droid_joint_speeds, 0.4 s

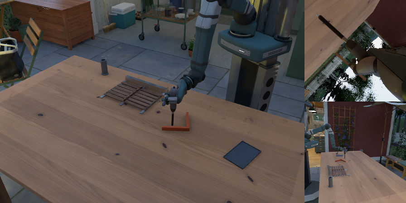R joints -16 58 113 -75 -91, 678 143 202, 93 -36 -6, 35 93 -7, 0, tips 35 64 102, 20 38 67, 6 36 68. Torso joints 711. Base. Camera 1239 1015 880, -43 -71 -55, -85 52 -1

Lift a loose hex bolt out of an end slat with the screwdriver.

[0.00, 0.00, 0.00, 0.00, 0.00, 1.00, 0.000, 0.000, 0.000, 0.000, 0.000, 0.000, 0.000, 0.000, 0.000, 0.000, 0.000, 0.000, 0.000]
